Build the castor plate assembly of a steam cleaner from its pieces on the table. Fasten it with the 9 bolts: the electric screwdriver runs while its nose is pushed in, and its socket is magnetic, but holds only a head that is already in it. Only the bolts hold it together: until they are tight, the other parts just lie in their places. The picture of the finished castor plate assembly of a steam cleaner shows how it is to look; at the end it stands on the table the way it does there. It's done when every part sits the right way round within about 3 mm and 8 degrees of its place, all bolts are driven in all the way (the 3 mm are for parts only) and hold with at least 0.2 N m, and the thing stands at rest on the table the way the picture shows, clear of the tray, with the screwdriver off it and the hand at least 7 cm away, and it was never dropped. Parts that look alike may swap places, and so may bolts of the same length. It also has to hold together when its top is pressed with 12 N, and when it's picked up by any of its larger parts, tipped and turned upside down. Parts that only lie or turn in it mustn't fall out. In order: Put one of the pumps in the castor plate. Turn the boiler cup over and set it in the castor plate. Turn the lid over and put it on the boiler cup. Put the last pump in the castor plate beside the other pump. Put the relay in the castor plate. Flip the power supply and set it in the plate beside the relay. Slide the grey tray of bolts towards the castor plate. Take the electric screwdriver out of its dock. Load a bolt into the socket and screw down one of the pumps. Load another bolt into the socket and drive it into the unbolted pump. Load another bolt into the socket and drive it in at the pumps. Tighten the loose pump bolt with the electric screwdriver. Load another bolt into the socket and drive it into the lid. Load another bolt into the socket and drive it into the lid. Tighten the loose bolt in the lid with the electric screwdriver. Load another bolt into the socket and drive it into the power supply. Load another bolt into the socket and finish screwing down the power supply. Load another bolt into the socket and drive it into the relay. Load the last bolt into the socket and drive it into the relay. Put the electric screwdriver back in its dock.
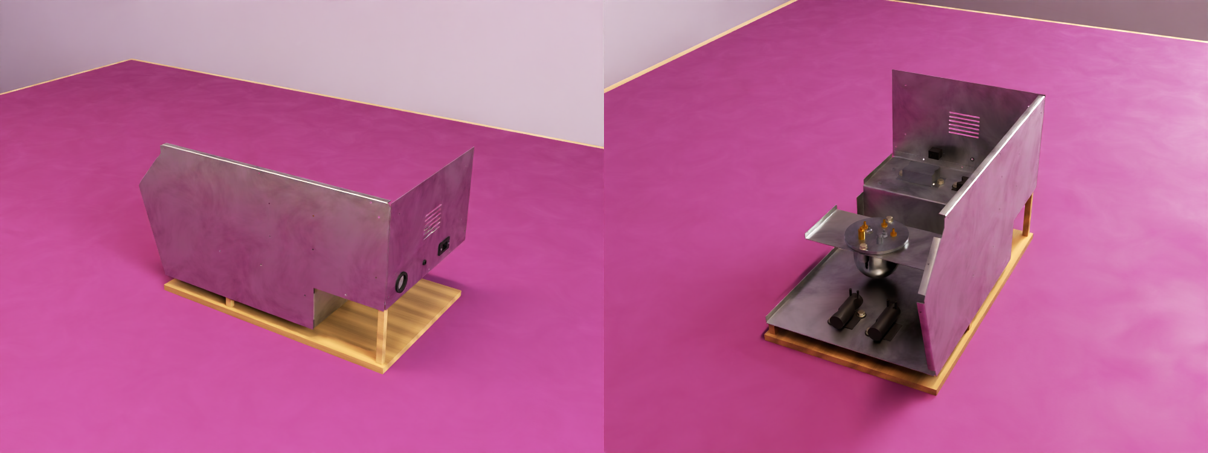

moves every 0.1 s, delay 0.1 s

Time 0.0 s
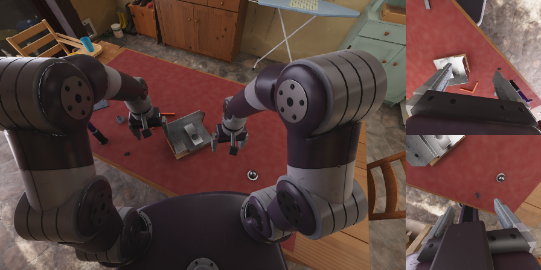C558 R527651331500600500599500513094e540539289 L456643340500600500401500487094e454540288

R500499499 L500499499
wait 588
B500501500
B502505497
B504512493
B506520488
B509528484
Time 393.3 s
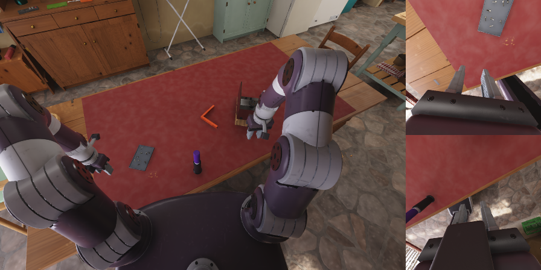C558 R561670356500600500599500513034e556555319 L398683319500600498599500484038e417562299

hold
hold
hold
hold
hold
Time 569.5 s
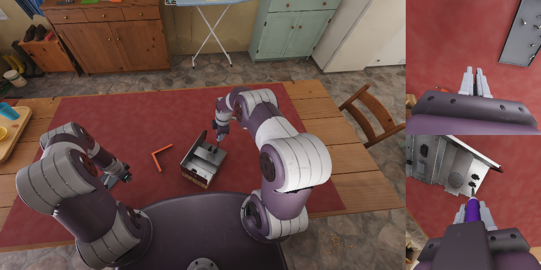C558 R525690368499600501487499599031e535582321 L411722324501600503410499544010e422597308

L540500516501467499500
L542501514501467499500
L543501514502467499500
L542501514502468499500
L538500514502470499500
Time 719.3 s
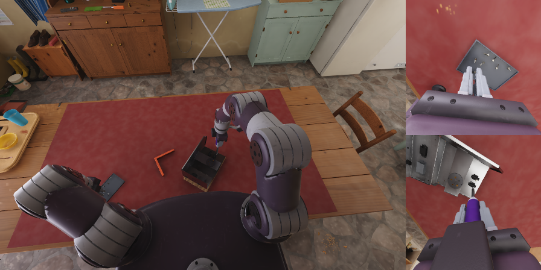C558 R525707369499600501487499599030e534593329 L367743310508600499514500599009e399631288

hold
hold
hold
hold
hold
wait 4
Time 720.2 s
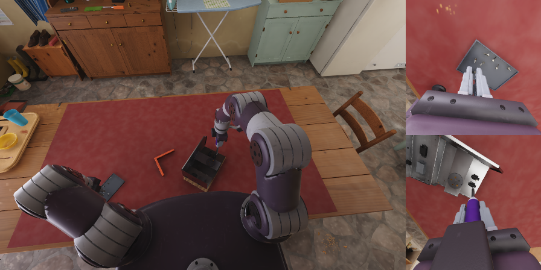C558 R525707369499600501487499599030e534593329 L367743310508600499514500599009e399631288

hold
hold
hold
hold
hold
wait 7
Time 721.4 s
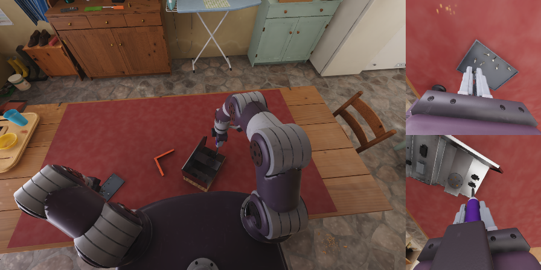C558 R525706369499600501487499599030e534593329 L367743310508600499514500599009e399631288

R501498499 L501498499
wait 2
R501498499e501504496
hold
Re501506494 L501498499
hold
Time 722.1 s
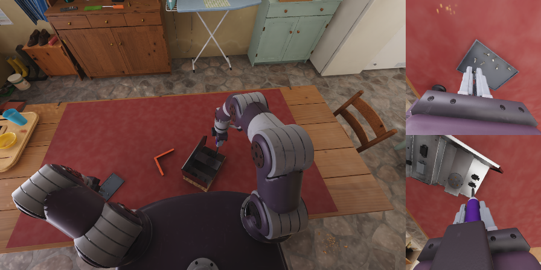C558 R525704369499600501487499599030e534592327 L367741310507600499514500599009e399629288

Re501507493
Le503504499
Re501507494
R501499500 L500499500
Re501506495 L501500499
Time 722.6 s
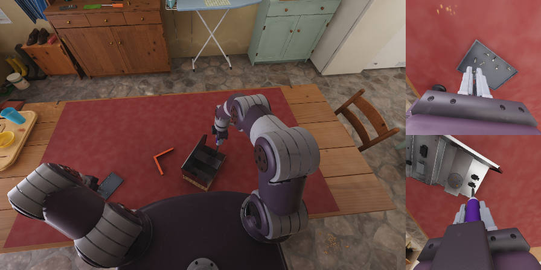C558 R525701369499600501487499599030e535591324 L367737310507600499514500599009e400626287

hold
hold
hold
hold
hold
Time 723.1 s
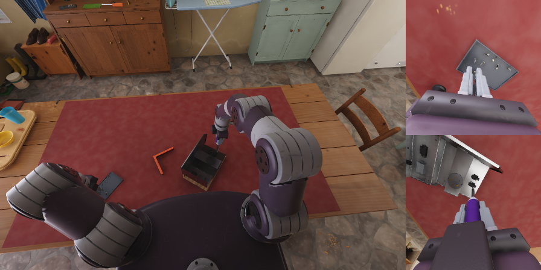C558 R525700369499600501487499599030e535591323 L367737310508600499514500599009e400625287

hold
hold
hold
hold
hold
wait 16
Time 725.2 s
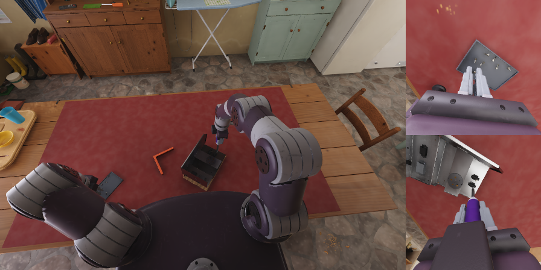C558 R525700369499600501487499599030e535591323 L367737310508600499514500599009e400625287

hold
hold
hold
hold
hold
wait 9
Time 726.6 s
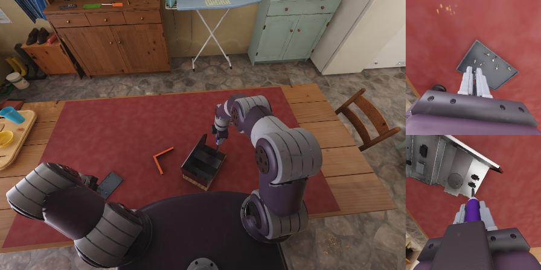C558 R525700369499600501487499599030e535591323 L367737310508600499514500599009e400625287

hold
hold
hold
hold
hold
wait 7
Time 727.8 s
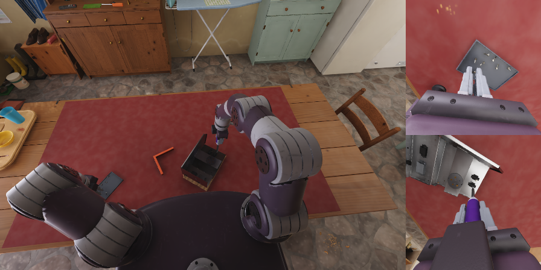C558 R525700369499600501487499599030e535591323 L367737310508600499514500599009e400625287

hold
hold
hold
hold
hold
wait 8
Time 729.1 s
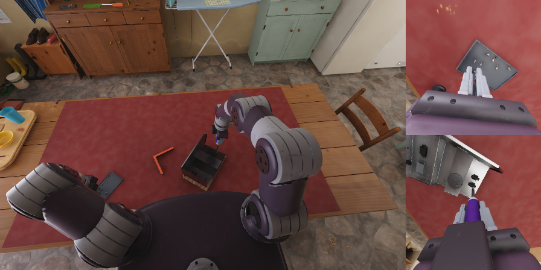C558 R525700369499600501487499599030e535591323 L367737310508600499514500599009e400625287

L501499499500500500503
R501500499 L500502500500502500503
R501503498 L499506500500505500496
R501505498 L498511499500507500500
R501507498 L497514500500507501500
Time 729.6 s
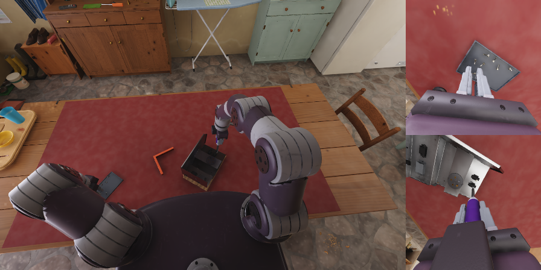C558 R525702368499600501487499599030e535592324 L366740310508600498519500598007e399629288

R501507498 L500514499500505501500
R501507499 L502511499
R501505499 L502507500
R501503499 L500503501
R502501499 L500501500
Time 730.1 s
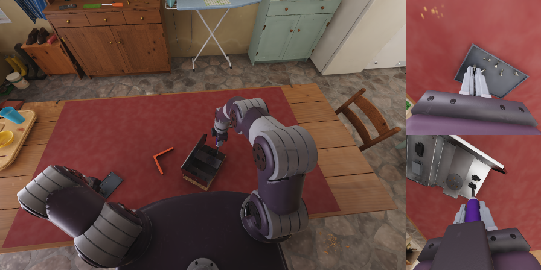C558 R525705368499600500487499599030e535595325 L366745310507600498524500597007e399634288

R502501499
R503502498 L501499499
hold
hold
hold
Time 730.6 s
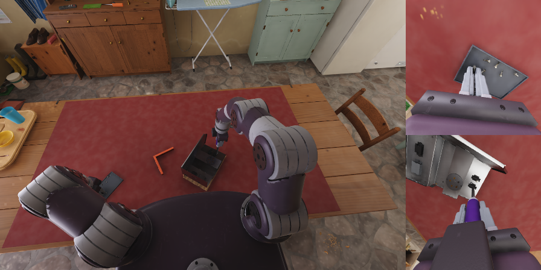C558 R526706368498600501487499599030e535595325 L366745310507600498524500597007e400634288

hold
L501499500500500500493
hold
L501499499
hold
hold
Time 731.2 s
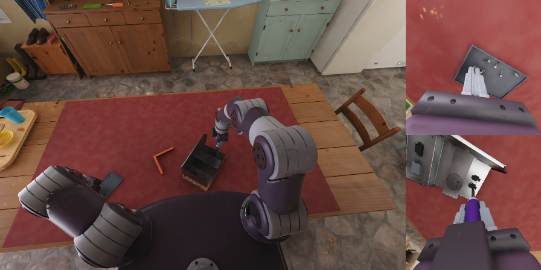C558 R526706368498600501487499599030e535595325 L366745310507600498524500597002e400634288

hold
hold
hold
hold
hold
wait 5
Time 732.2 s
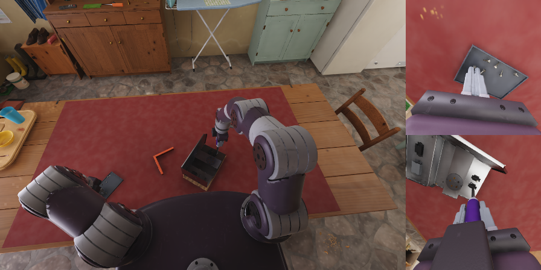C558 R526706368498600501487499599030e535595325 L366745310507600498524500597002e400634288

hold
R502501498
R502498498
R503495498
R502491498
R501488498
R501489498
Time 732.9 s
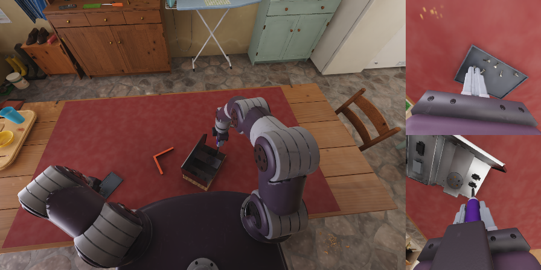C558 R526703368499600501487499599030e535592324 L366745310507600498524500597002e399634288

R501491500
hold
hold
hold
hold
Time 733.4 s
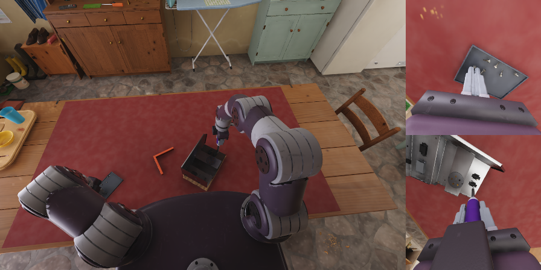C558 R526701368499600501487499599030e535591323 L366745310507600498524500597002e399634288

hold
hold
hold
hold
hold
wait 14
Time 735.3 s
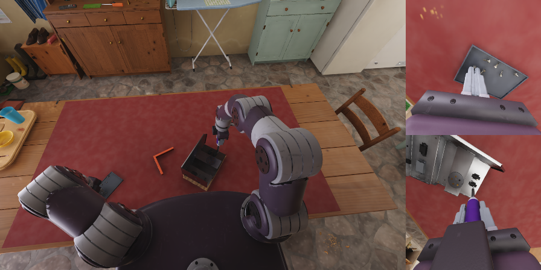C558 R526701368499600501487499599030e535591323 L366745310507600498524500597002e399634288

hold
hold
hold
hold
hold
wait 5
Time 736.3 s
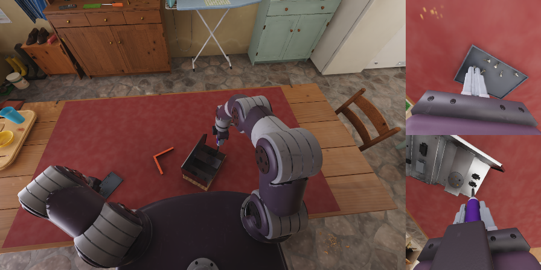C558 R526701368499600501487499599030e535591323 L366745310507600498524500597002e399634288

R501501499
R500504500
R500506501
R500507500
R501506499
R501505498
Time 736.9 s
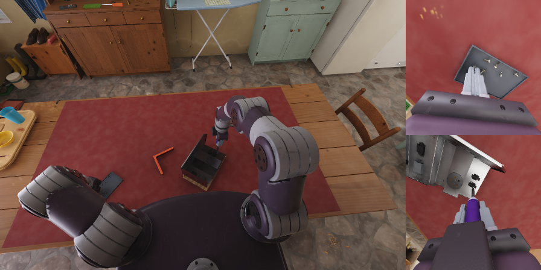C558 R526704368499600500487500599030e535594324 L366745310507600498524500597002e399634288

R501503499
R501502499
R502502498
R503503498
hold
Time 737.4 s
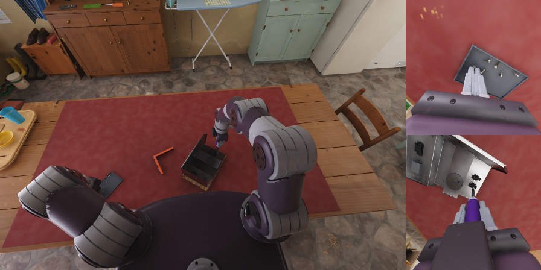C558 R526706368499600501487499599030e535595325 L366745310507600498524500597002e399634288

hold
hold
hold
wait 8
R502499498
R502497498
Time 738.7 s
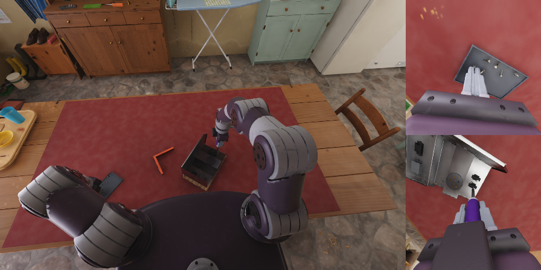C558 R526705368499600501487499599030e536594325 L366745310507600498524500597002e400634288

R501493499
R500488500
R500487500
R501490498
R501494498
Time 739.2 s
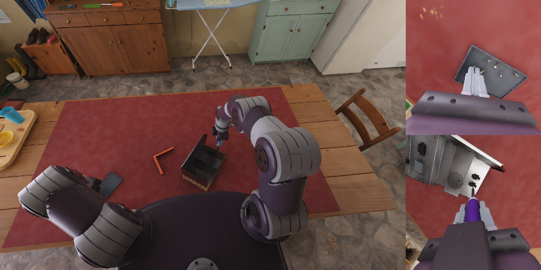C558 R526701368499600501487499599030e535591324 L366745310507600498524500597002e399634288

hold
hold
hold
hold
hold
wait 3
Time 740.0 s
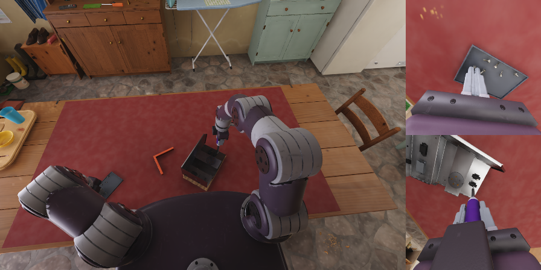C558 R526701368499600501487499599030e535591323 L366745310507600498524500597002e399634288

hold
hold
hold
hold
hold
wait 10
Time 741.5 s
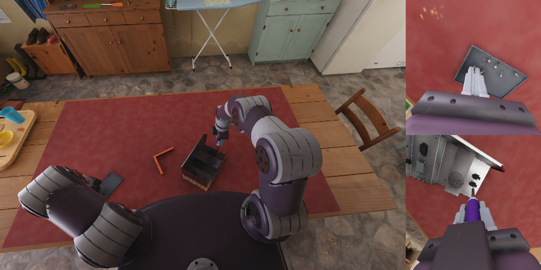C558 R526701368499600501487499599030e535591323 L366745310507600498524500597002e399634288

hold
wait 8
R501500500
R500503501
R500506501
R500507500
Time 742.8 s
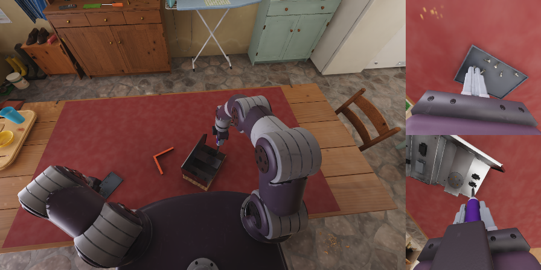C558 R526702368499600500487500599030e535592324 L366745310507600498524500597002e399634288

R501506500
R501505499
R501503498
R502502498
R502501497
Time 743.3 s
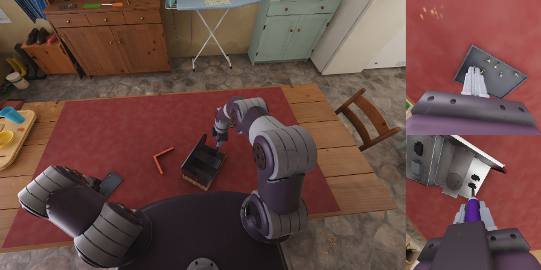C558 R526706368499600501487499599030e535595325 L366745310507600498524500597002e399634288

R502500497
hold
hold
hold
R501499499
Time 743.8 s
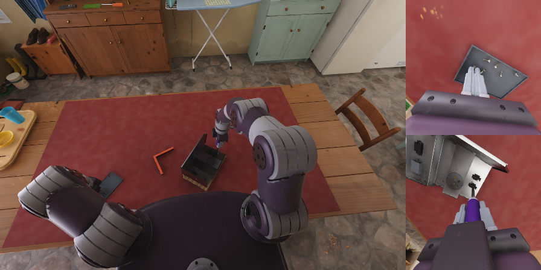C558 R526706368499600501487499599030e535595325 L366745310507600498524500597002e399634288

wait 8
R501499500
R500500501
hold
R501500499
hold
R502499498
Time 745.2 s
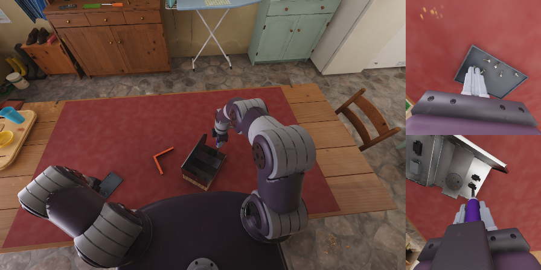C558 R526707368499600501487499599030e535595325 L366745310507600498524500597002e399634288

R503498499
hold
R502499500
R501499501
R500499500
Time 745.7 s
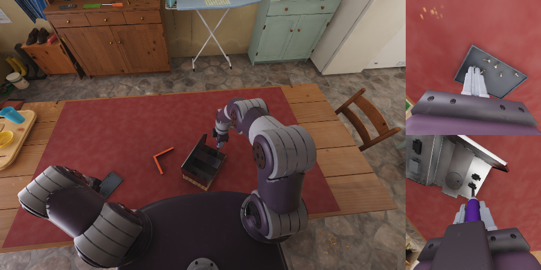C558 R526707368499600500487500599030e535595325 L366745310507600498524500597002e399634288

R499499500
R499499499
R500499498
R501499497
R502500497
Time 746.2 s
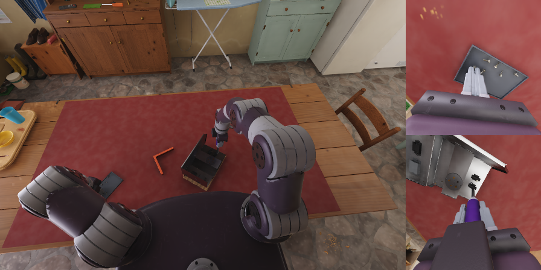C558 R526707368499600501487499599030e535595325 L366745310507600498524500597002e399634288

R503499499
R503499500
hold
R501500501
R500500501
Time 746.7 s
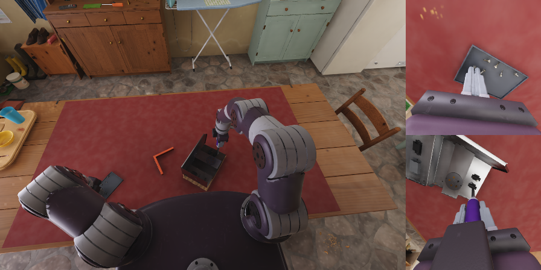C558 R526707368499600500487499599030e535596326 L366745310507600498524500597002e399634288

R499500500
hold
R500500498
hold
R501500498
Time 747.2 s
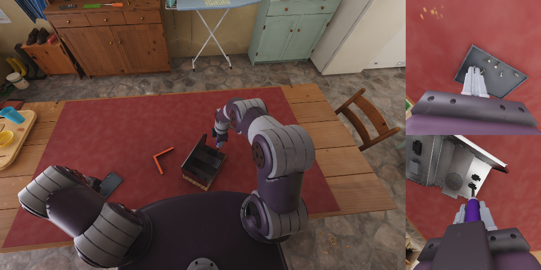C558 R526707368500600501487499599030e535595326 L366745310507600498524500597002e399634288

R502502498
R502503499
R501503500
hold
hold
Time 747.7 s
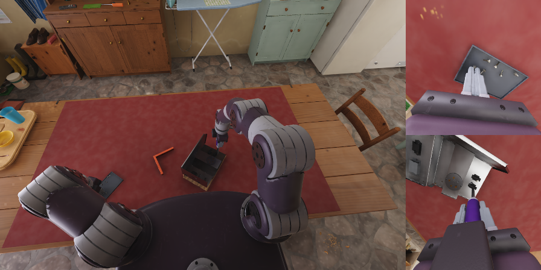C558 R526707369499600500487500599030e535596326 L366745310507600498524500597002e399634288

R502503499
hold
hold
hold
hold
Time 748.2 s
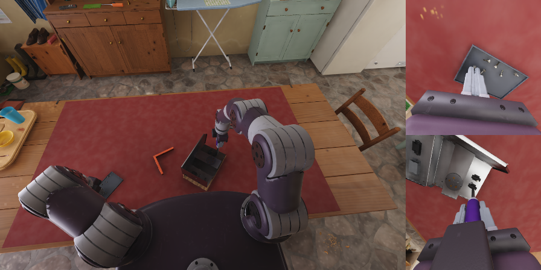C558 R526708369499600500487500599030e535596326 L366745310507600498524500597002e400634288

hold
hold
hold
hold
hold
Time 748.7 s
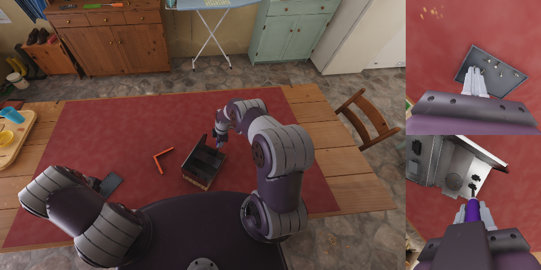C558 R526708369499600500487500599030e535596326 L366745310507600498524500597002e400634288

hold
hold
hold
hold
hold
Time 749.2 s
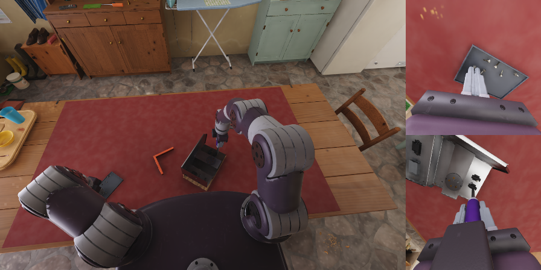C558 R526708368499600500487500599030e535596326 L366745310507600498524500597002e400634288

hold
hold
hold
hold
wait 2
R501501499
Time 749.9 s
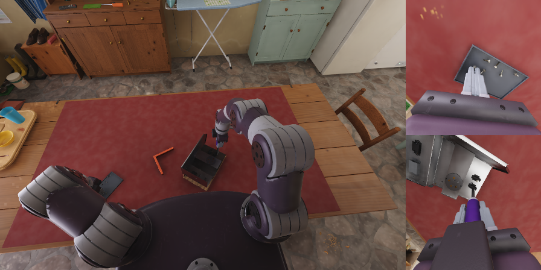C558 R526708368499600500487500599030e535596326 L366745310507600498524500597002e400634288

R501498499501499500500
R502497499500498500500
R502497500500498500500
R502497499500498500500
hold
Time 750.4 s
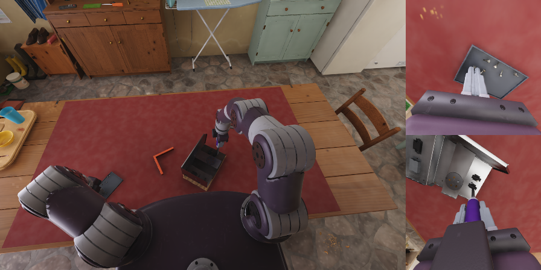C558 R526707368499600500484500599030e535596325 L366745310507600498524500597002e399634288

R501497499501499499500
R501497499500499499500
hold
hold
hold
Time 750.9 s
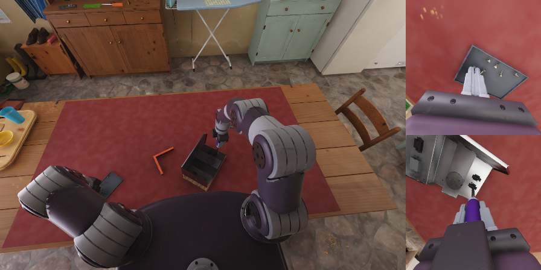C558 R526707368499600500483499599030e535595325 L366745310507600498524500597002e399634288

hold
hold
hold
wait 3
R501498499500499500500
hold
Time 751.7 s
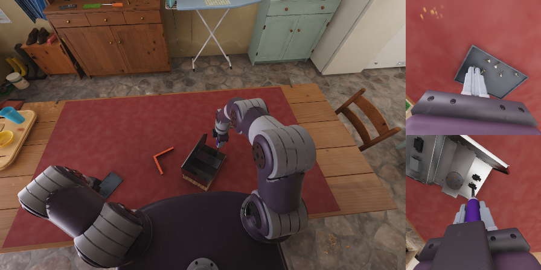C558 R526707368499600500483499599030e535595325 L366745310507600498524500597002e399634288

R501498500500499500500
R501499500500499500500
R500499499500498500500
hold
hold
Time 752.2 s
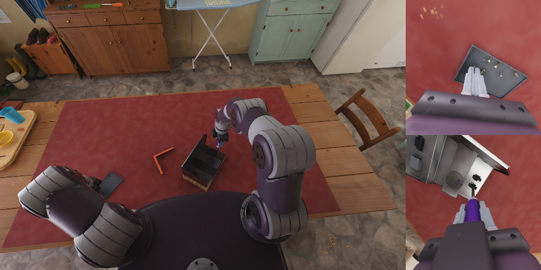C558 R526707368499600500480500598030e535595325 L366745310507600498524500597002e399634288

hold
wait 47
R501497500 L501498499
R501495500 L502495499500499500500
R501490500 L502491500500497500500
R501485499 L503486501499491499500
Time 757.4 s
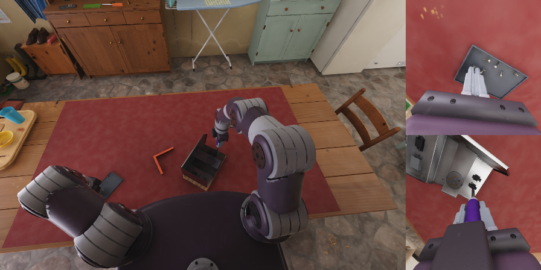C558 R526706368499600500480500598030e535594325 L366744310507600498523500597002e400632288

R501479499 L504484501498484497500
R502471500 L507485502498476496500
R503463500 L509487503497470495500
R502454500e504473485 L511489504497466494500
R501449500 L512490504497463493500
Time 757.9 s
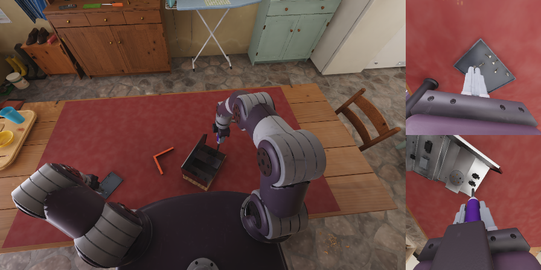C558 R526692368499600501481499598030e536583320 L369738312514599498484504599002e399627289

R499447499500501500500 L512491504496462494500
R496451497499504501500 L512491504495463494500
R490461496497509502500e498473496 L512492504495464493500
R483472494496514504500e495477503 L512492504494463493500
R475484493495519505500e492483506 L512492504492463493500
